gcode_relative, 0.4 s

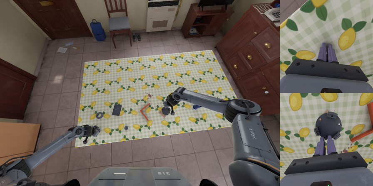R 416 -249 119, -1 -1 -100, -24 97 -1, 12. L 201 402 12, 0 -1 -100, 55 84 -1, 8. Base. Head 0 69. Camera 216 0 979, 36 0 -93, 0 -100 0

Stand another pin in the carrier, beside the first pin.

T1 G91 G1 X-0.4 Y1.0 Z20.8
T2 G91 G1 X2.9 Y-5.0 Z22.5 A-0.5 B-0.5 C0.0 S0.1
